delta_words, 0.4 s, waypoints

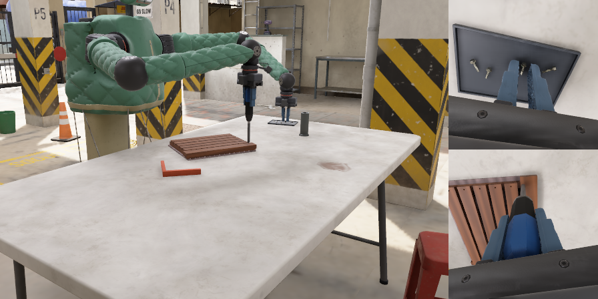R 102 270 1685, 0 100 0, 57 0 -82, 31. L 335 448 2237, 0 100 0, 92 0 -39, 13. Base. Camera 470, 0 27 96, 100 0 0

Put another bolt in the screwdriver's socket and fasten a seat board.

R left 1 down 5 near 1 tipaway 0 close 31 L down 9 away 1
